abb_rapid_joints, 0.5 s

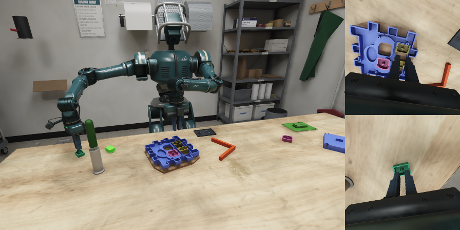R joints 71 74 -86 71 -90 75 53, 440 -554 47, 0 0 -100, -82 -57 0, 13. L joints 72 -8 -69 60 63 -100 74, 498 -86 112, 0 0 -100, -22 98 0, 13. Torso joints 349. Base. Camera 1241 -264 466, -92 20 -35, 22 98 -2
T_ROB_R: MoveAbsJ [71.3,73.7,-85.9,71.1,-90.3,75.0,52.7], vmax, fine, tool0;
T_ROB_R: g_MoveTo 12.5;
T_ROB_L: MoveAbsJ [72.1,-7.8,-69.1,59.8,62.8,-99.7,74.4], vmax, fine, tool0;
T_ROB_L: g_MoveTo 12.5;
Set_torso [349.5];
Set_base [0.0,0.0,0.0];

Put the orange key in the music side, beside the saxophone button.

T_ROB_R: MoveAbsJ [68.7,71.9,-86.4,68.5,-89.8,71.9,51.3], vmax, fine, tool0;
T_ROB_L: g_MoveTo 12.7;
